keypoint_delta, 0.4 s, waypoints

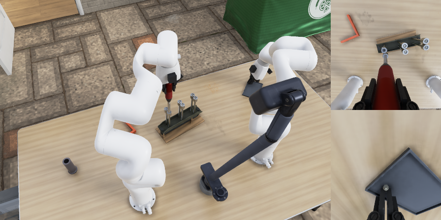R 526 1225 1162, -25 97 -6, 25 0 -97, 3. L -5 865 788, 1 100 -1, 94 0 35, 34. Camera 1256, -2 80 61, 100 2 0

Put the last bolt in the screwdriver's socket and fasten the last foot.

R500499500501500495499500504 L501508499467500490530500514
